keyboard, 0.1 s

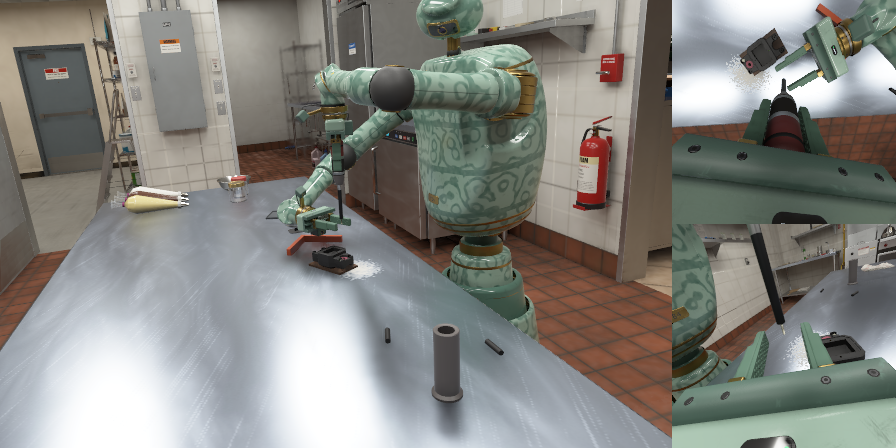R -19 386 1296, 70 0 -71, -71 1 -70, 42. L -14 222 1290, -2 100 0, 1 0 100, 34. Base. Camera 480, -2 28 96, 100 8 0

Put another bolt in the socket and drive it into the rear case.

R> a3 f2 s4 i1 j1 z22 L> r2 x10
